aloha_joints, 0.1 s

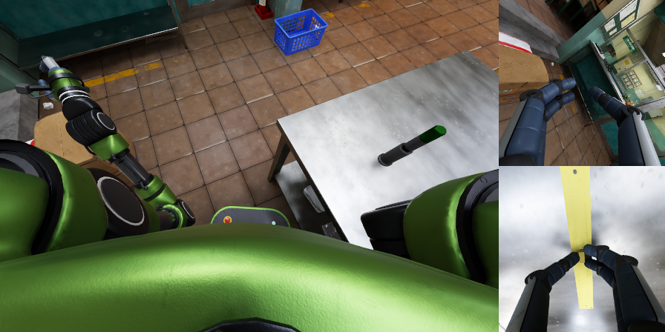R joints 74 65 40 -40 -96 -106, 206 -922 782, 0 -1 -100, 91 41 0, 5, tips 0 -12 145, 12 11 146, -12 10 146. L joints 40 2 136 11 -28 129, 467 596 952, 48 86 -17, 63 -20 75, 19, tips 0 19 145, 12 -18 147, -12 -18 147. Torso joints 340. Base. Camera 88 1 1319, 36 2 -93, 6 -100 0
[0.700, 0.034, 2.376, 0.190, -0.491, 2.255, 0.15, 0.000, 0.019, 0.145, 0.012, -0.018, 0.147, -0.012, -0.018, 0.147, 1.295, 1.128, 0.705, -0.696, -1.674, -1.845, 0.04, 0.000, -0.012, 0.145, 0.012, 0.011, 0.146, -0.012, 0.010, 0.146, 0.340, 0.000, 0.000, 0.000]

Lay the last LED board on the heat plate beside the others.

[0.700, 0.034, 2.376, 0.191, -0.491, 2.254, 0.15, 0.000, 0.018, 0.145, 0.012, -0.017, 0.147, -0.012, -0.018, 0.147, 1.296, 1.142, 0.756, -0.701, -1.723, -1.889, 0.02, 0.000, -0.011, 0.145, 0.012, 0.010, 0.146, -0.012, 0.008, 0.146, 0.340, 0.000, 0.000, 0.000]
